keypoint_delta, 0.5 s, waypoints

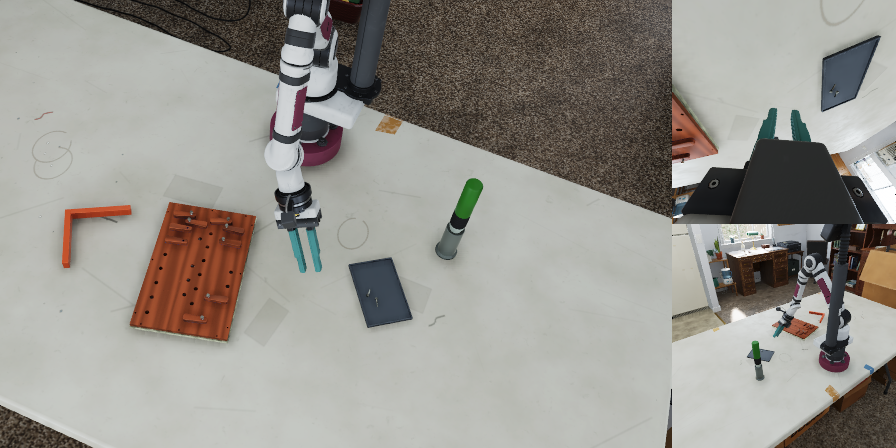R 77 1190 729, 27 86 -43, 94 -33 -8, 20. Camera 1255, 9 82 57, 99 -11 0

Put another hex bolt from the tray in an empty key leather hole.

R622533501485455433487476457
